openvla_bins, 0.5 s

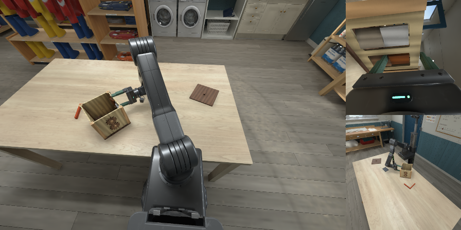R -365 -91 825, -87 41 -28, -1 -59 -81, 91. Base. Camera 743, 0 -59 -81

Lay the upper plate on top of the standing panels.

143 115 126 128 128 128 211 128 128 128
